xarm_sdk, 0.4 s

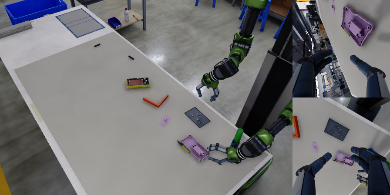R 384 -166 1014, 1 1 -100, -50 87 1, 48, tips 0 -33 146, 12 32 147, -12 32 147. L 553 57 863, 53 -76 -37, 0 44 -90, 44, tips 0 31 146, 12 -30 147, -12 -30 147. Base. Camera 1222 373 1995, -42 -55 -73, -79 61 0
right.set_servo_cartesian([383.5, -165.7, 1013.8, 179.6, 0.9, -150.1])
right.set_gripper_position(324)
right.move_thumb(0.0, -33.2, 145.6)
right.move_index(11.5, 31.7, 146.5)
right.move_middle(-11.5, 32.3, 146.8)
left.set_servo_cartesian([552.8, 57.4, 863.4, -112.7, 13.5, -150.7])
left.set_gripper_position(293)
left.move_thumb(0.0, 30.7, 145.6)
left.move_index(11.5, -29.9, 146.6)
left.move_middle(-11.5, -29.8, 147.1)
base.move(0.0, 0.0, 0.0)

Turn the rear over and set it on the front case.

right.set_servo_cartesian([383.7, -165.8, 1013.7, 179.5, 0.9, -150.1])
right.set_gripper_position(327)
right.move_thumb(0.0, -33.3, 145.5)
right.move_index(11.5, 31.5, 146.4)
right.move_middle(-11.5, 32.3, 146.9)
left.set_servo_cartesian([549.9, 31.7, 858.6, -131.6, 27.6, -182.4])
left.set_gripper_position(292)
left.move_thumb(0.0, 30.8, 145.5)
left.move_index(11.5, -29.5, 146.6)
left.move_middle(-11.5, -29.9, 147.0)
base.move(-0.1, 0.0, 0.0)
